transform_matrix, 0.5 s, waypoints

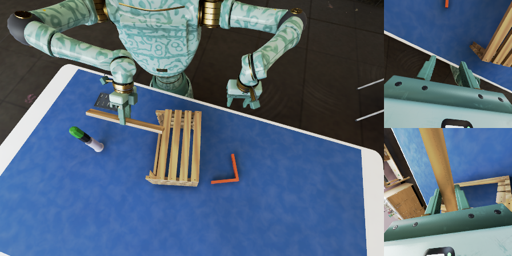R 531 -80 269, 54 -11 -84, -82 16 -55, 30. L 446 354 286, 0 0 -100, 0 -100 0, 53. Base. Camera 833 181 910, -40 0 -92, -5 100 2
right matrix: -0.196 -0.821 0.537 0.531 -0.981 0.161 -0.112 -0.080 0.006 -0.548 -0.836 0.269; gripper: 0.030
left matrix: 1.000 0.004 -0.001 0.446 0.004 -1.000 0.000 0.354 -0.001 0.000 -1.000 0.286; gripper: 0.053
base: 0.000 0.000 0.000

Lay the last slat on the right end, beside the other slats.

right matrix: -0.663 -0.702 0.260 0.551 -0.749 0.619 -0.237 -0.043 0.005 -0.352 -0.936 0.251; gripper: 0.000
left matrix: 1.000 0.004 -0.001 0.446 0.004 -1.000 0.001 0.354 -0.001 -0.001 -1.000 0.286
